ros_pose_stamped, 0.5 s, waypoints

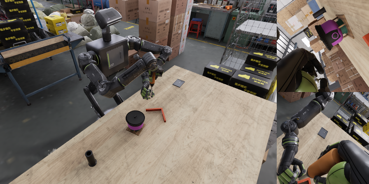R 461 7 307, -8 0 -100, -10 99 0, 27, tips 15 27 124, 25 71 125, 7 66 125, -10 43 56, -22 42 51. L 463 1 141, 97 -18 -14, 17 98 -2, 2, tips 17 -34 106, 18 -59 108, 6 -43 74, -10 -40 66, -22 -40 59. Base. Camera 950 -672 884, -52 57 -64, 74 67 -1
right_pose: {position: {x: 0.4613, y: 0.0068, z: 0.3073}, orientation: {x: 0.052, y: -0.998, z: 0.000, w: 0.039}}
right_gripper: {position: 0.0267}
right_thumb: {thumb_x: 0.0153, thumb_y: 0.0269, thumb_z: 0.1244}
right_index: {index_x: 0.0245, index_y: 0.0706, index_z: 0.1253}
right_middle: {middle_x: 0.0067, middle_y: 0.0665, middle_z: 0.1248}
right_ring: {ring_x: -0.0100, ring_y: 0.0430, ring_z: 0.0559}
right_little: {little_x: -0.0217, little_y: 0.0420, little_z: 0.0507}
left_pose: {position: {x: 0.4627, y: 0.0013, z: 0.1408}, orientation: {x: 0.060, y: 0.754, z: -0.065, w: 0.651}}
left_gripper: {position: 0.0025}
left_thumb: {thumb_x: 0.0175, thumb_y: -0.0340, thumb_z: 0.1063}
left_index: {index_x: 0.0184, index_y: -0.0594, index_z: 0.1082}
left_middle: {middle_x: 0.0061, middle_y: -0.0435, middle_z: 0.0744}
left_ring: {ring_x: -0.0101, ring_y: -0.0403, ring_z: 0.0659}
left_little: {little_x: -0.0217, little_y: -0.0396, little_z: 0.0590}
base: {forward: 0.0000, left: 0.0000, turn_left: 0.000}

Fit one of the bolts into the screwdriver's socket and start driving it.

right_pose: {position: {x: 0.4641, y: 0.0067, z: 0.3033}, orientation: {x: 0.052, y: -0.998, z: 0.001, w: 0.039}}
right_gripper: {position: 0.0119}
right_thumb: {thumb_x: 0.0164, thumb_y: 0.0474, thumb_z: 0.1181}
right_index: {index_x: 0.0224, index_y: 0.0590, index_z: 0.1226}
right_middle: {middle_x: 0.0057, middle_y: 0.0587, middle_z: 0.1217}
right_ring: {ring_x: -0.0102, ring_y: 0.0433, ring_z: 0.0558}
right_little: {little_x: -0.0208, little_y: 0.0403, little_z: 0.0519}
left_gripper: {position: 0.0019}
left_thumb: {thumb_x: 0.0176, thumb_y: -0.0347, thumb_z: 0.1067}
left_middle: {middle_x: 0.0066, middle_y: -0.0437, middle_z: 0.0738}
left_ring: {ring_x: -0.0102, ring_y: -0.0405, ring_z: 0.0653}
left_little: {little_x: -0.0216, little_y: -0.0396, little_z: 0.0591}
base: {forward: 0.0000, left: 0.0006, turn_left: 0.000}
